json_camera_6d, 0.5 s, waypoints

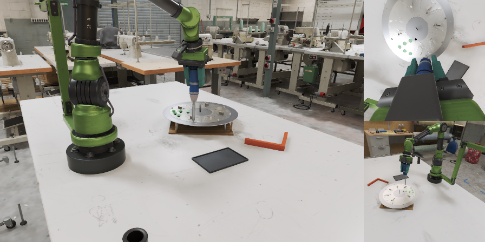R 48 -139 943, 11 81 58, 91 16 -39, 38. Camera 401, 1 -94 -35
{"arm": {"position": [0.048, -0.139, 0.943], "rotation": [0.404, -0.567, 0.718, 0.908, 0.155, -0.389], "gripper": 0.038}}

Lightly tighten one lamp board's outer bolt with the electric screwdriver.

{"arm": {"position": [0.048, -0.139, 0.943], "rotation": [0.404, -0.566, 0.718, 0.908, 0.156, -0.388], "gripper": 0.000}}
